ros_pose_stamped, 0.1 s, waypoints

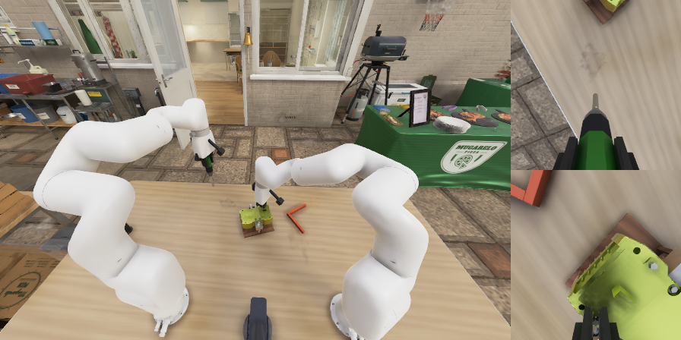R 472 -8 109, 1 -1 -100, -85 53 -1, 5. L 554 265 315, 1 1 -100, -91 41 -1, 32. Camera -76 4 816, 75 4 -66, 5 -100 0
right_pose: {position: {x: 0.4715, y: -0.0077, z: 0.1093}, orientation: {x: -0.485, y: 0.874, z: -0.005, w: 0.001}}
right_gripper: {position: 0.0052}
left_pose: {position: {x: 0.5535, y: 0.2646, z: 0.3145}, orientation: {x: -0.541, y: 0.841, z: -0.001, w: 0.007}}
left_gripper: {position: 0.0320}

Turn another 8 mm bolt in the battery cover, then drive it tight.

right_pose: {position: {x: 0.4715, y: -0.0068, z: 0.1093}, orientation: {x: -0.458, y: 0.889, z: -0.001, w: -0.003}}
right_gripper: {position: 0.0132}
left_pose: {position: {x: 0.5536, y: 0.2647, z: 0.3156}, orientation: {x: -0.541, y: 0.841, z: -0.001, w: 0.008}}
left_gripper: {position: 0.0216}
